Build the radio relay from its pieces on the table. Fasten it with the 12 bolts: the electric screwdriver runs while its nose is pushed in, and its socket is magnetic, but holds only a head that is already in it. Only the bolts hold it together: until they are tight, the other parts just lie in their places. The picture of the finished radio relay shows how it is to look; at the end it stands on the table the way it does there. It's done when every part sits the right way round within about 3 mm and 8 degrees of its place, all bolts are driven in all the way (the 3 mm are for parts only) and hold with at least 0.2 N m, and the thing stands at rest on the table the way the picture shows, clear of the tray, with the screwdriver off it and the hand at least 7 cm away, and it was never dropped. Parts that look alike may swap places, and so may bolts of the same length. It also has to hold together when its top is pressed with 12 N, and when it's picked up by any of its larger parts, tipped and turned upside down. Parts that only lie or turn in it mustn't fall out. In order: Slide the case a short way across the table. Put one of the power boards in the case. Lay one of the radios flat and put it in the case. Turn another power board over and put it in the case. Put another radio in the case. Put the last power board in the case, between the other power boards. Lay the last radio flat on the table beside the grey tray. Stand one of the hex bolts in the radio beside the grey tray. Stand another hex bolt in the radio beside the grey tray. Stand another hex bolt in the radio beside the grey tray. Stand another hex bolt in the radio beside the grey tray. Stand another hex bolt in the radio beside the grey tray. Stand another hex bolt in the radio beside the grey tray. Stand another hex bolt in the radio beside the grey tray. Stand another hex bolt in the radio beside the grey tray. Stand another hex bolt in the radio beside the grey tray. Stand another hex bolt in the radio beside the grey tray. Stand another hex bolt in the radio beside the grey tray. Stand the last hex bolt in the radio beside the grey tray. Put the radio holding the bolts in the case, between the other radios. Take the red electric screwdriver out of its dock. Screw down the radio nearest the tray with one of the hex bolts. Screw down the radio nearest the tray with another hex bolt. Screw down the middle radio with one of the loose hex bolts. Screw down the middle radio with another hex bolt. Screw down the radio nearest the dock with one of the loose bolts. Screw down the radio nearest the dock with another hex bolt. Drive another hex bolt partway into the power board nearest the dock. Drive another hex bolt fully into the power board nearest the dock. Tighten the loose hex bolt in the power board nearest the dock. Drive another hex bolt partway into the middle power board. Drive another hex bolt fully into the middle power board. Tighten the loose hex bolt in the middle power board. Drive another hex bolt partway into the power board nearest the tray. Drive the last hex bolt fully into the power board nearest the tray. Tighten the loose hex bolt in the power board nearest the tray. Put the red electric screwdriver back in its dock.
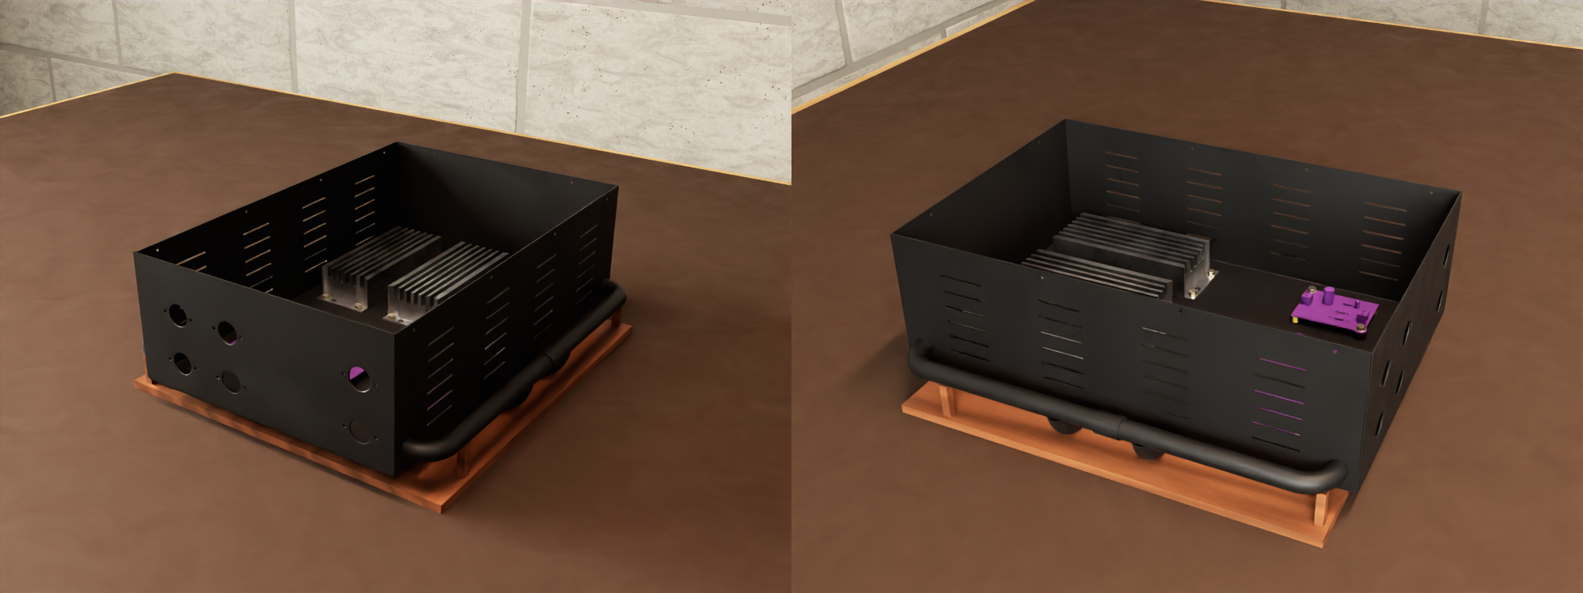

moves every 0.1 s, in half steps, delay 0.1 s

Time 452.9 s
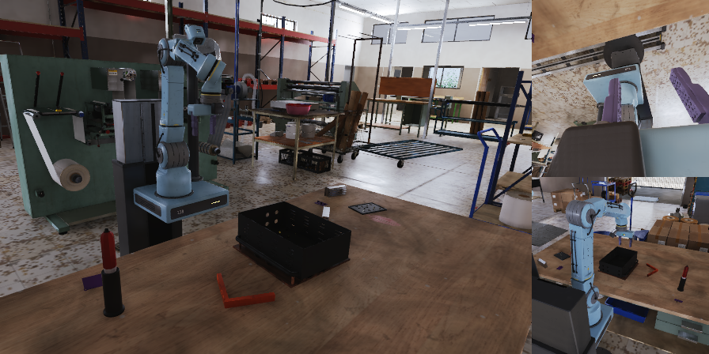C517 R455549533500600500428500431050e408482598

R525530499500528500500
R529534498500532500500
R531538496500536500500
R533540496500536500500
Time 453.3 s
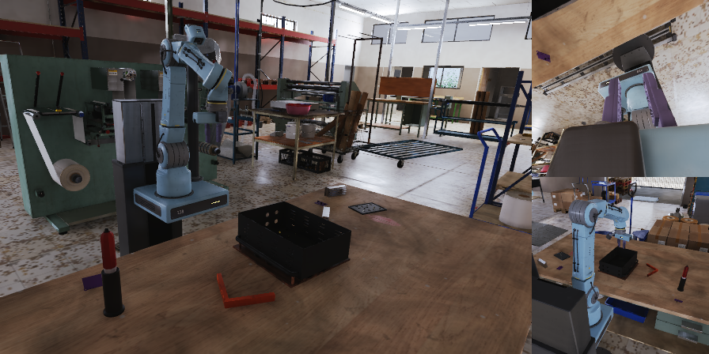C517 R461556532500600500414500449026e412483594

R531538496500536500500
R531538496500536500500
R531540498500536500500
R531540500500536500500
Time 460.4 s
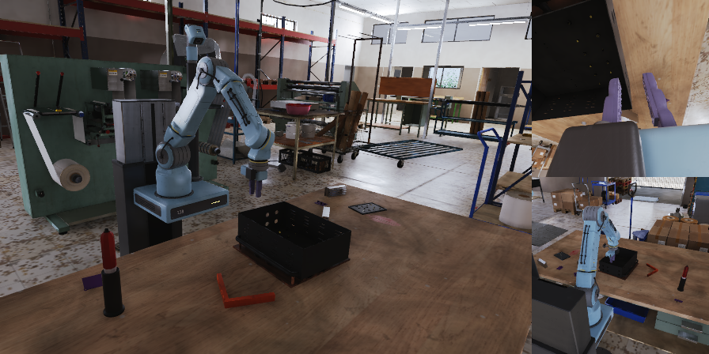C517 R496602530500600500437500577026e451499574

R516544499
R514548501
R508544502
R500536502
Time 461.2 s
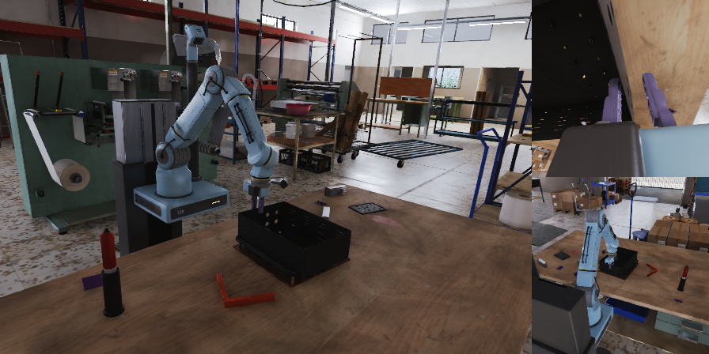C517 R498617531500600500437500577026e459506569

hold
R500500500
hold
hold
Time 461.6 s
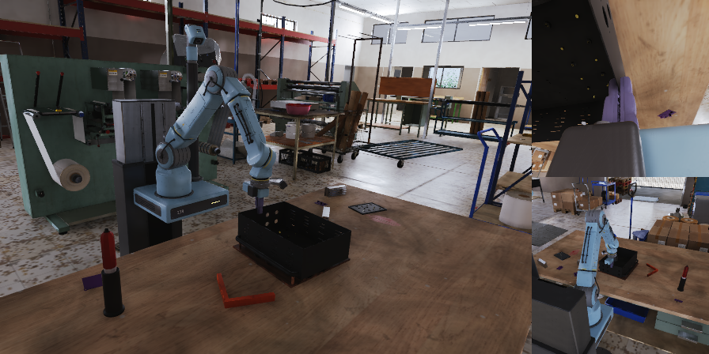C517 R498617531500600500437500577001e459506569

hold
hold
hold
Re511502515
hold
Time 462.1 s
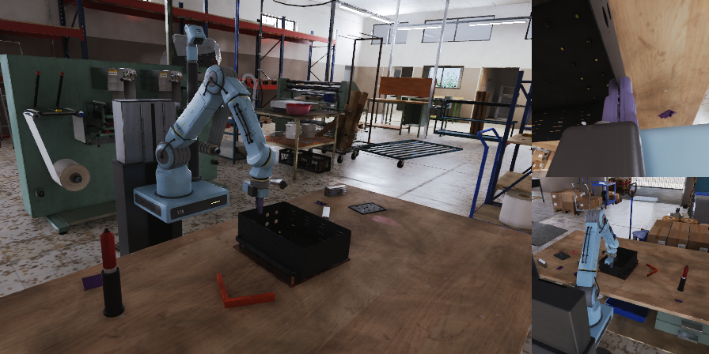C517 R498617531500600500437500577000e459506569

hold
R498500502
R490500508
R478500520
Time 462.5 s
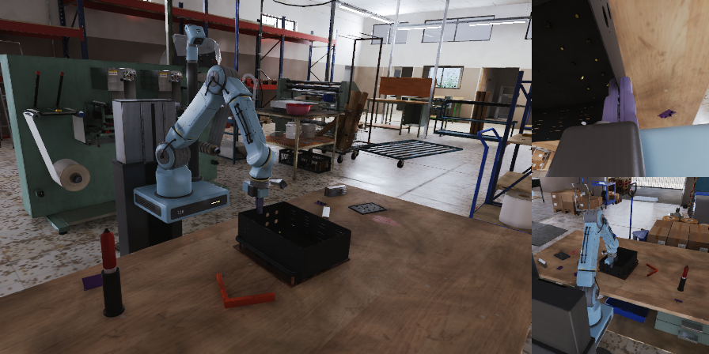C517 R498617531500600500437500577000e460506571

R462500535
R456500544
R456500544
R454500546
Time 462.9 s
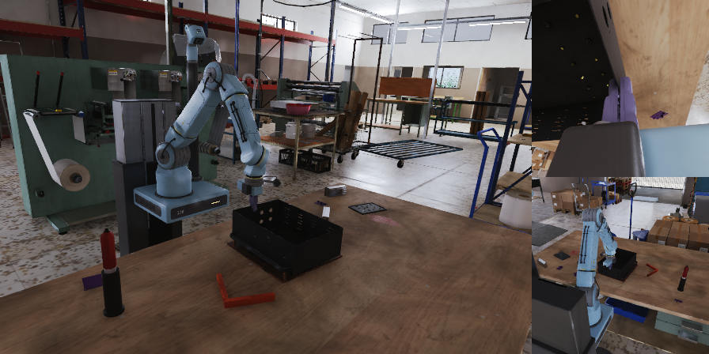C517 R492617537500600500437500578001e457503574

R454500546
R455500544
R453500544
R458500538
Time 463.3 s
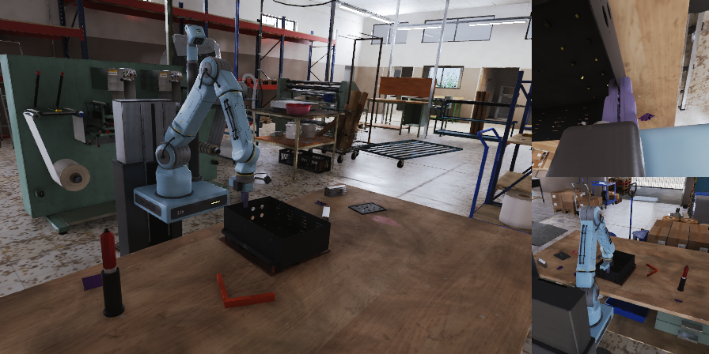C517 R483617546500600500437500577001e452498578

R467500532
R477500522
hold
R493500507500500500514
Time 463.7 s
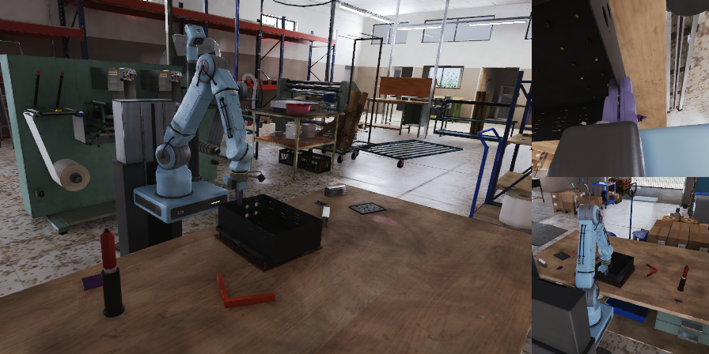C517 R478617550500600500437500577001e449496580

R493500507500500500510
hold
hold
hold
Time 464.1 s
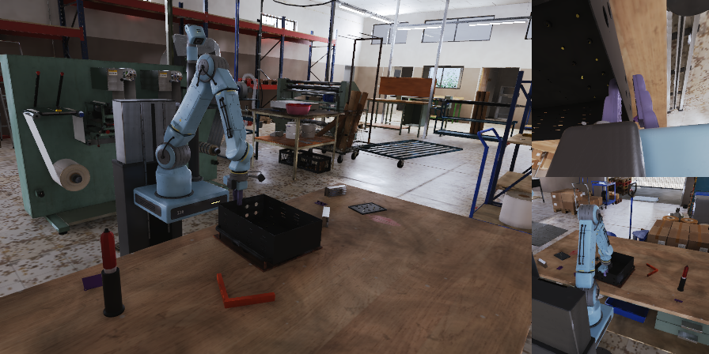C517 R478617550501600499437501577016e449496580

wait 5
R495498507
R497492504
R500480500
R500460498
R500450498
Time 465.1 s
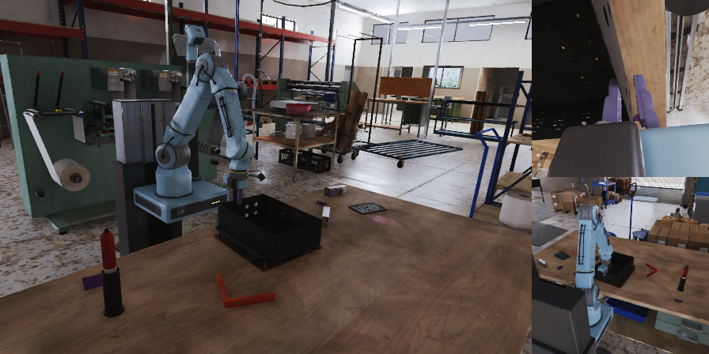C517 R478616550500600500437500577016e448495581

R502448500
R502454498
R500468500
R498482500
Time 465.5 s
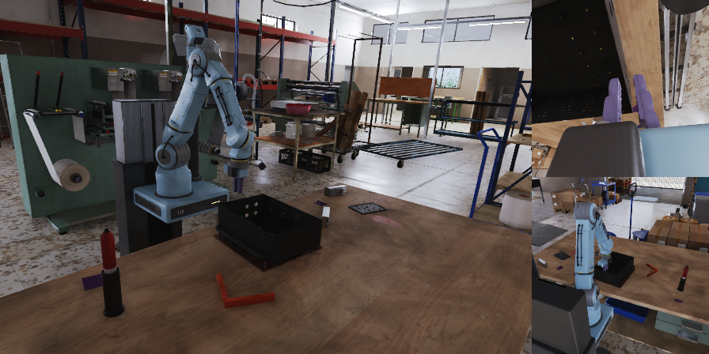C517 R478605550500600500437500577016e441491586

R500492500
hold
hold
hold
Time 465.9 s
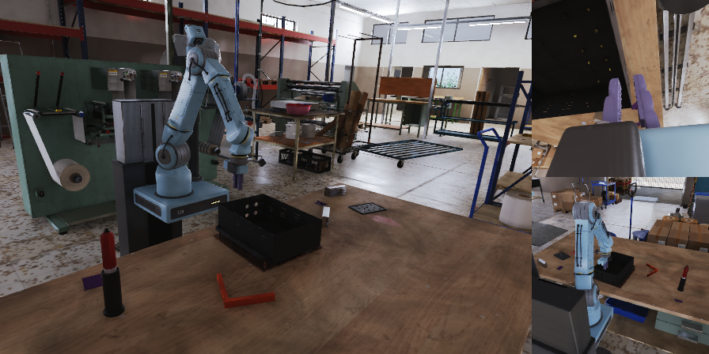C517 R478602550500600500437500577016e439490587

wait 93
R504500503500498500540
R513502509500496500540
R527506520500490500540
R546512536500482500532
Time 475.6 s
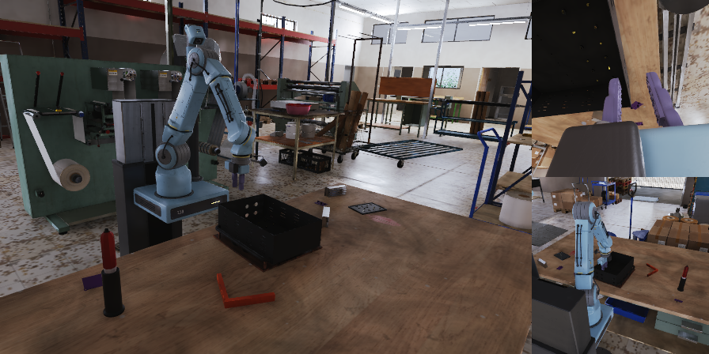C517 R480603551500600500435500576038e440490587

R562516547500476502500
R573518553500474502500
R578518556500472500500
R578518556500470498500
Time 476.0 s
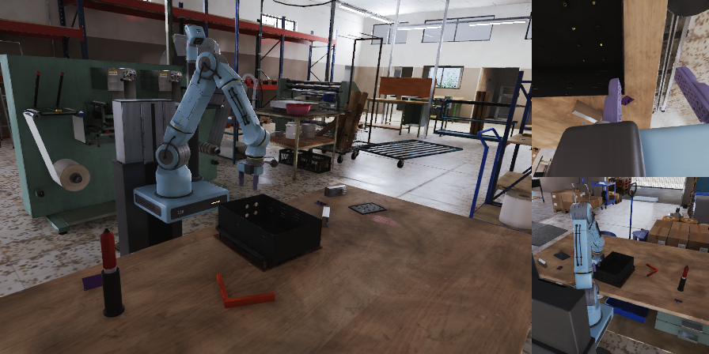C517 R494606562499600500422500563063e447493590

R578518558500468500500
R582518561500468500500
R584518562500470500500
R580516559500470500500
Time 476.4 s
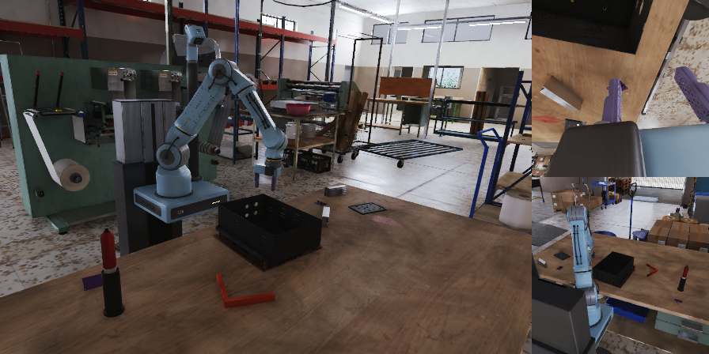C517 R512610575499600499410500543062e458499593

R578518558500470500500
R576520560500470498500
R574524558500470498500
R573534555500472500500
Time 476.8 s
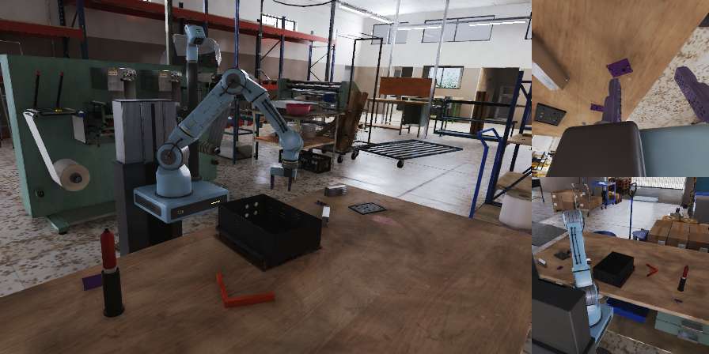C517 R529614588499600499402500521062e469506598

R562550545500478500500
R538566526500486500500
R517566507500494498500
R506550501e523528488
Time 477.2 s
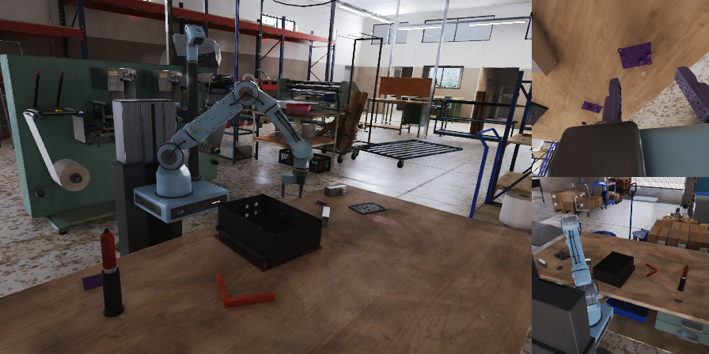C517 R540626596499600499400499507062e481517601

R500526500
hold
R498502500
hold
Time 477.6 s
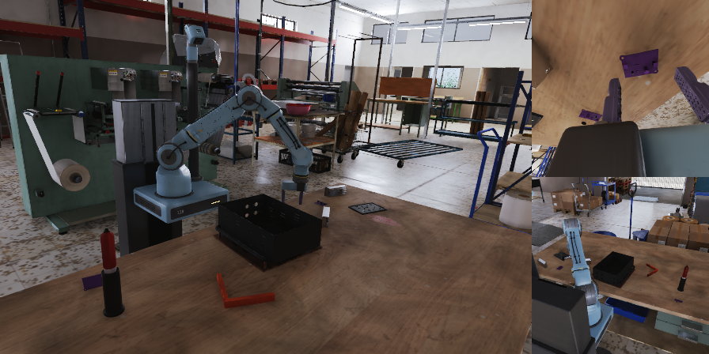C517 R540631596500600499400500507062e484521600

R500500500
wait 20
R500500500500500500494
R500502502498500502500
R499506504494500501500
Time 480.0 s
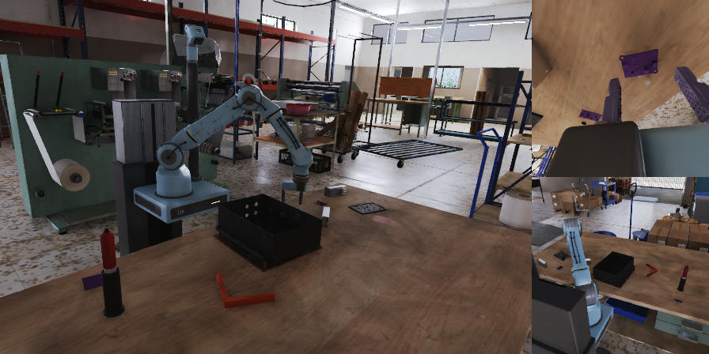C517 R540631596500600499400500507057e484521600

R500516508487500502500
R500524510479500502500
R500530508484500501500
R497532504492500500500
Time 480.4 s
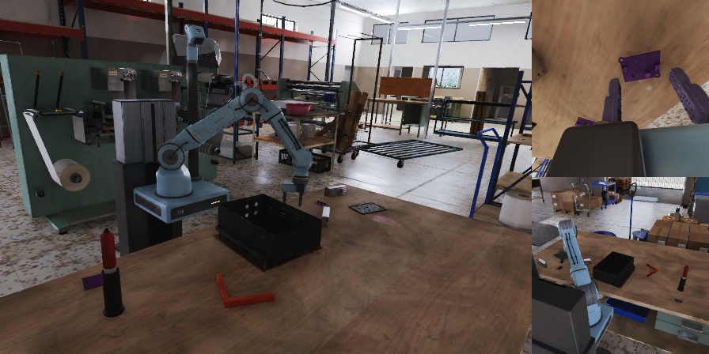C517 R540635598498599488400499507056e486524607

R498528500
R498520502
hold
R498504500500500500492
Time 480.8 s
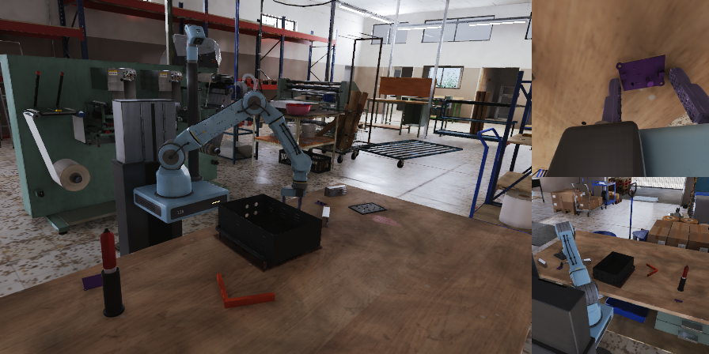C517 R540640598498599487400499507056e488527610

hold
R500500500
hold
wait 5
Re499504526
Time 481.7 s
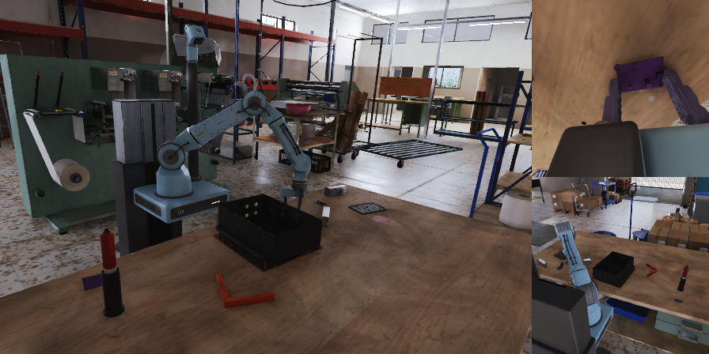C517 R540641598498599486400499507049e488528611

hold
hold
hold
hold
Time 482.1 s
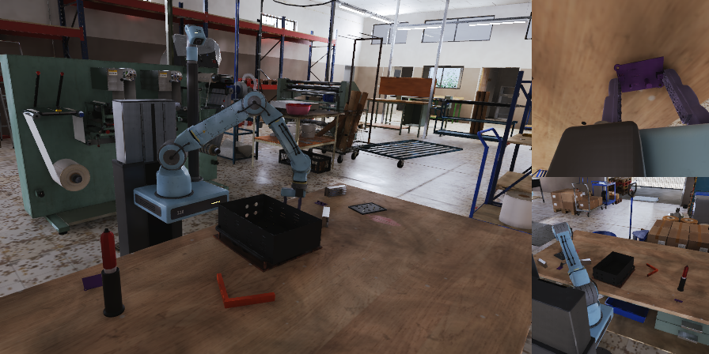C517 R540641598498599487400499507049e488528614

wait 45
R500498500
R500488500
R500474500
R500452500
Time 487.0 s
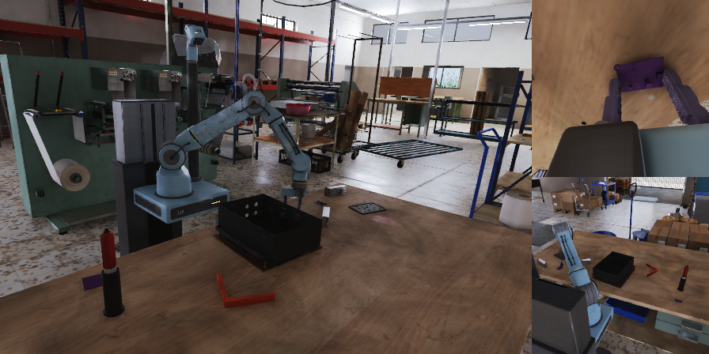C517 R540640598498599487400499507049e488527614

R500432500
R502416500500498500500
R501408496500494500500
R492422488500484500500
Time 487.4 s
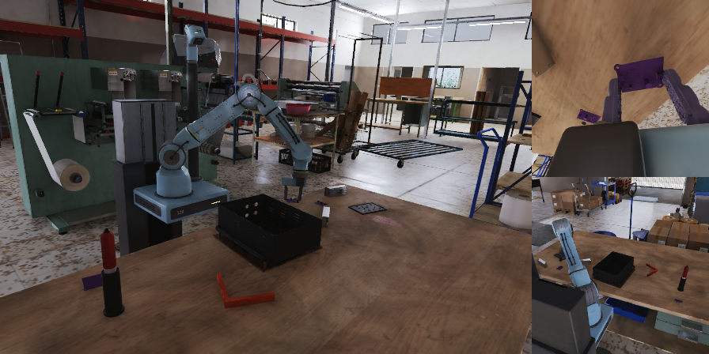C517 R540626598499599486400499506049e482519614

R484444480500472500500
R478468477500466500500
R478486475500464500500
R478494475500464502500
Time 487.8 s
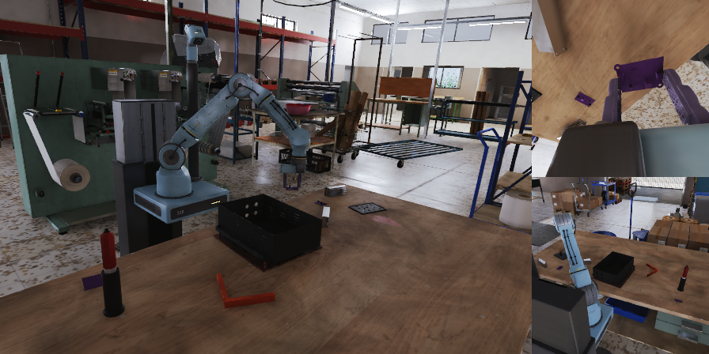C517 R537612594501599487401500488049e473510610

R479494473500464500500
R476492475500464500500
R476492475500464500500
R478494477500464500500
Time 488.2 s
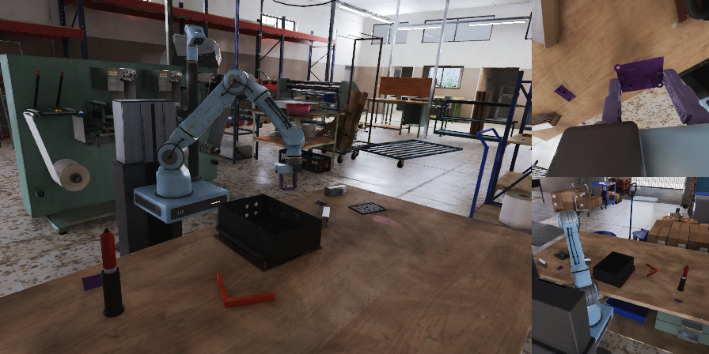C517 R532611588505599487408499461049e469506603

R478494475500464500500
R478494475500464500500
R478494475500464500500
R478494475500464502500
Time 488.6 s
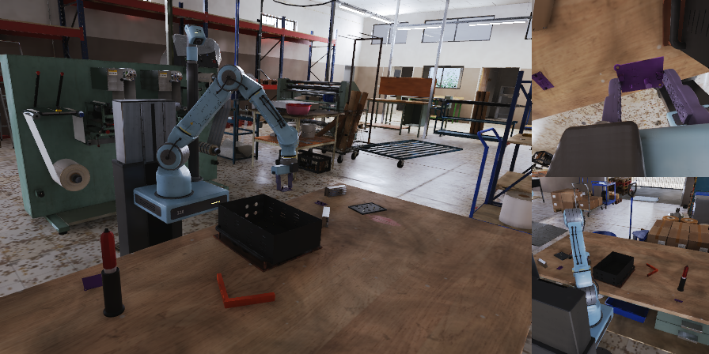C517 R527610583508599489422499437049e465503597

R478494475500464502500
R478494477500464500500
R476494475500464500500
R476496475500464500500
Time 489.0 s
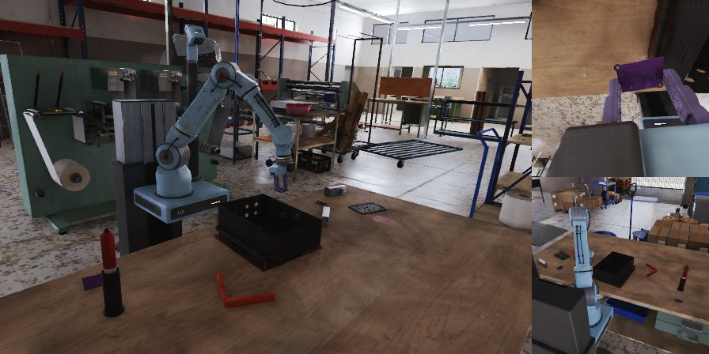C517 R523608578510599492442499418049e460500591

R478494475500464500500
R478494475500464500500
R478494475500464500500
R476494475500464500500
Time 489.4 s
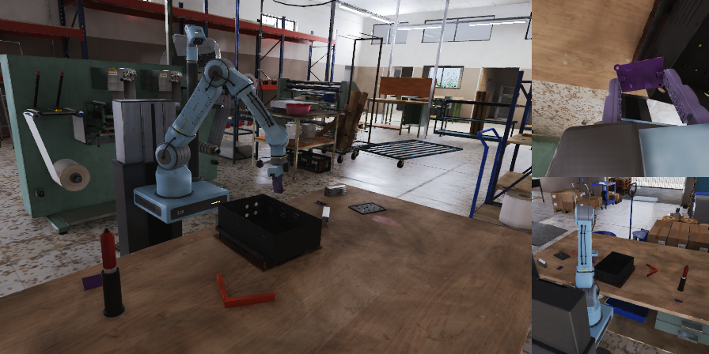C517 R518607573512599495467499405049e455498584

R476494475500464500500
R476492475500464502500
R478494477500464502500
R478494477500464500500
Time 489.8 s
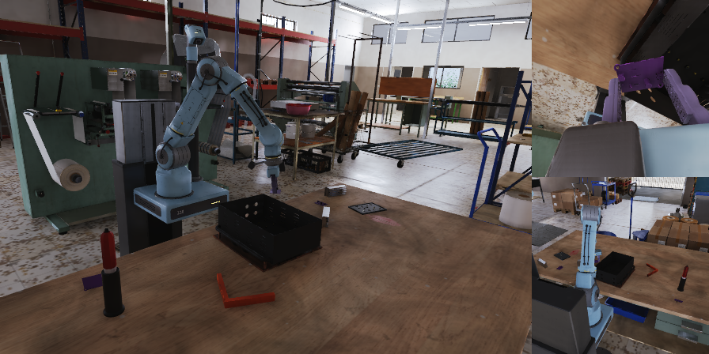C517 R513606567512599498495499400049e449497578

R478494477500464500500
R476494477500464500500
R476496475500464500500
R476496475500464500500
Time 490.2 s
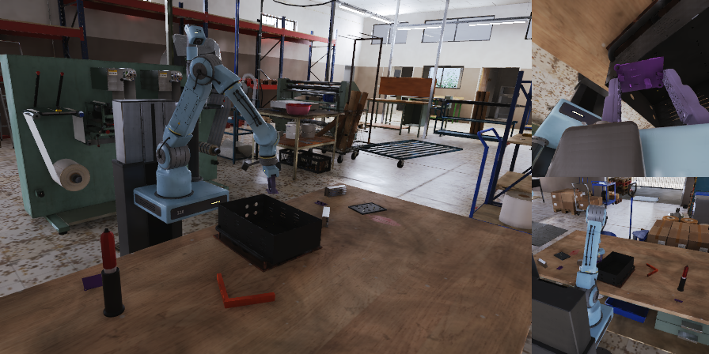C517 R508604562512599501522498403049e444496572

R478494477500464500500
R478494477500464500500
R478502477500464500500
R480532478500468502500
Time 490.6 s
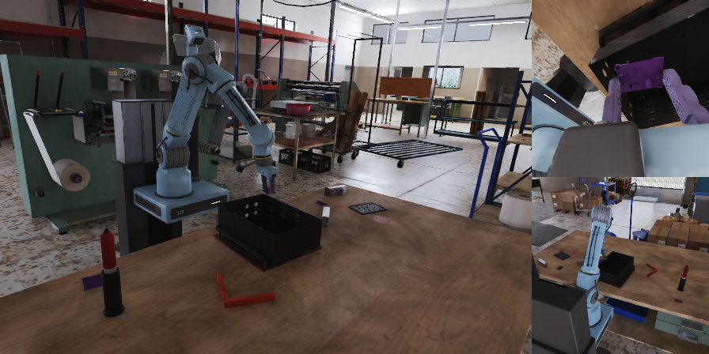C517 R503603557512599504548498412049e439496566

R485564481500476502500
R492584490502486500500
R496586497
R502574502
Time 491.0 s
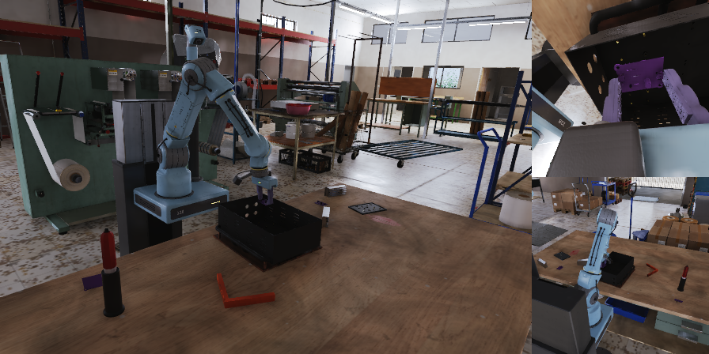C517 R499615553510599507563499423049e442502558

R504562503
R502544502
R502530502
R500514502
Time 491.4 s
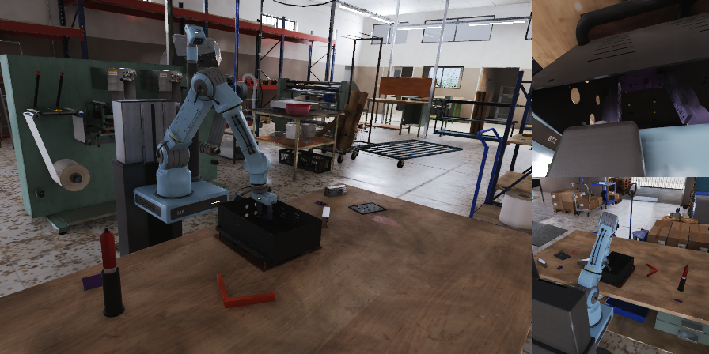C517 R500629554510599507564500423049e451509554

hold
R500500500
hold
hold
hold
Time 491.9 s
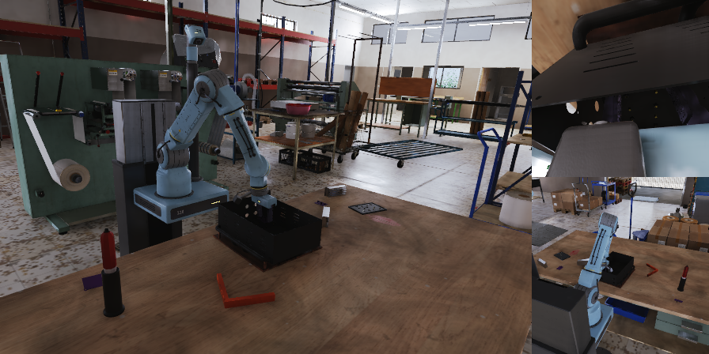C517 R500631554510599507563499423049e452510554

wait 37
R500502500
R502506502
R505510505
R505512505
R504512503
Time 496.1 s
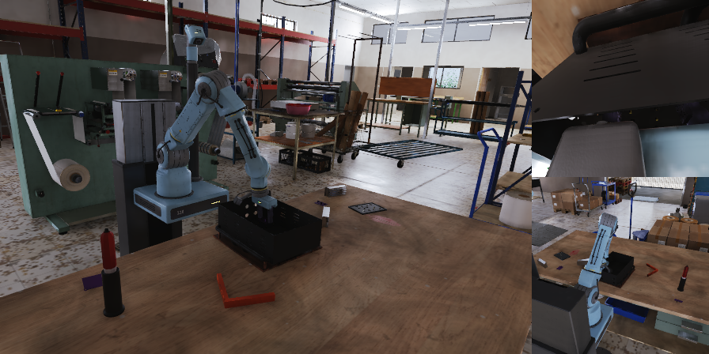C517 R501632555510599507563499423049e454511554

R502510502
R502506500
R500504500
hold
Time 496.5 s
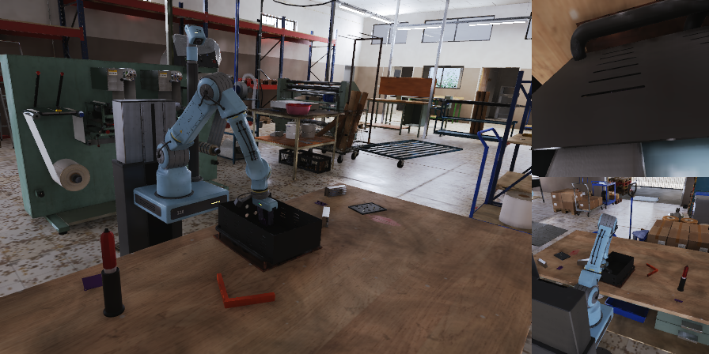C517 R501634555510599507563499423049e456512554

hold
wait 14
R500500500500502500506
hold
R500500500500500500500
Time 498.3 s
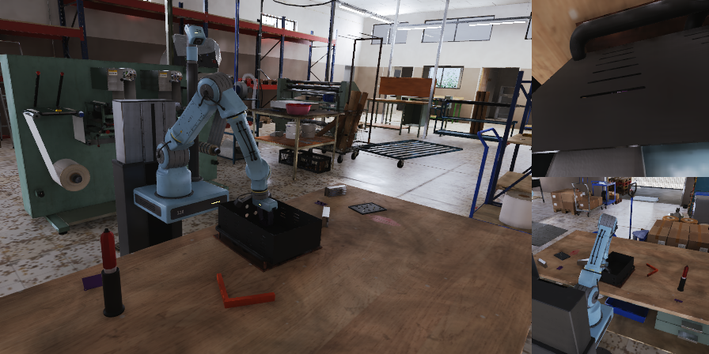C517 R501634555510599507563499422049e456512554

hold
hold
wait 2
R500494502
R498486502
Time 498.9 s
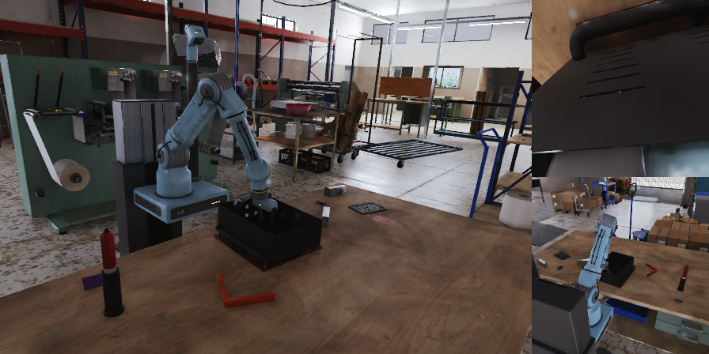C517 R501634555510599507563499422055e456512554

R498472502
R500460500
R500462500
R500472500
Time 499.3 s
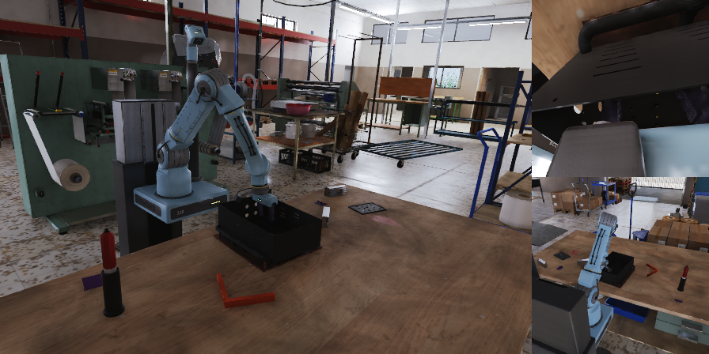C517 R501629555510599507563499422055e452509555

R500486500
hold
hold
R500500500
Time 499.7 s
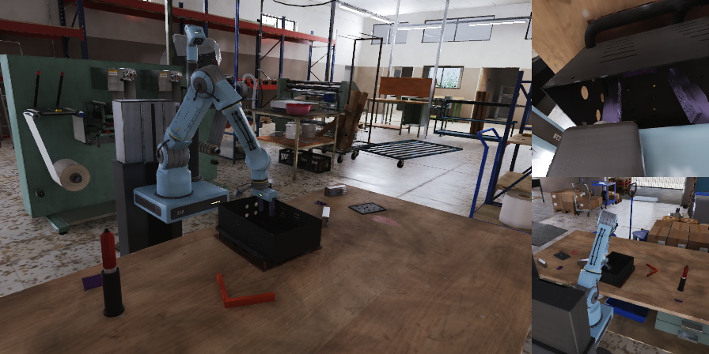C517 R501625555510599507563499422055e449507556

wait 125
R500496500
R500486500
R500468500
R502444500
R514430503500496500500
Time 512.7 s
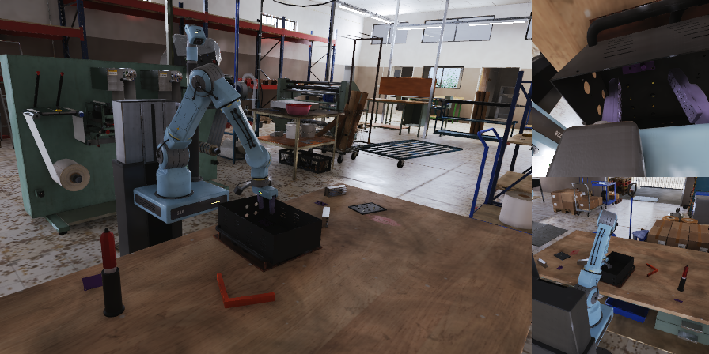C517 R501621555510599507563499422055e447505557

R537430507500488502500
R563446513497480504500
R582484518497474504500
R593514523497470505500
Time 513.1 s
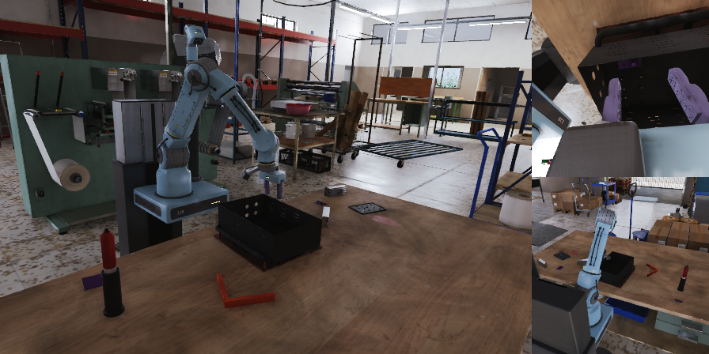C517 R508607557508599507569499428055e444501561

R596528521495470505500
R594530521495470503486
R594532521496470501500
R594532519496470501500
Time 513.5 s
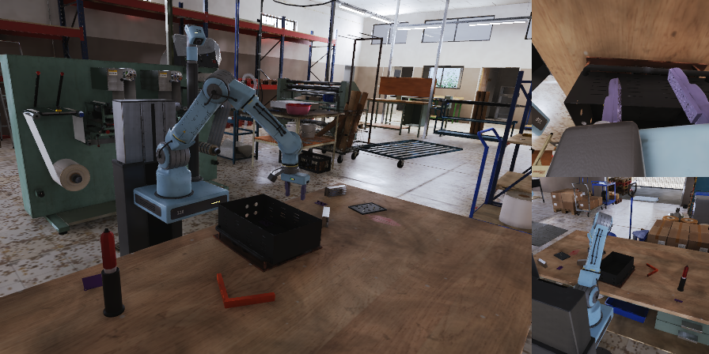C517 R529611562503600505584500445055e461512560

R592528518495470503500
R590524518495470503500
R582522516496474501500
R569518514496478499500
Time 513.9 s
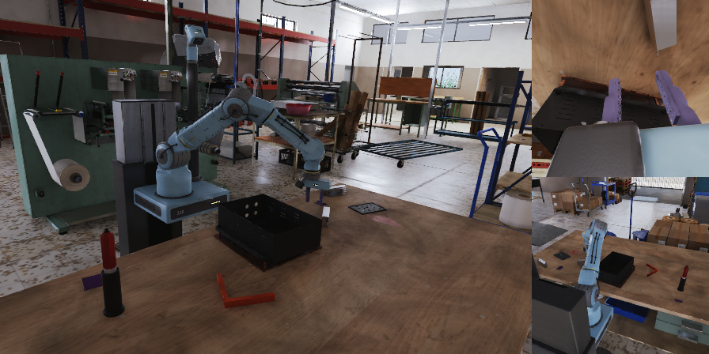C517 R549618566500600502594501466041e477527562

R545514509496484499500
R525508505498492500500
R510504502
hold
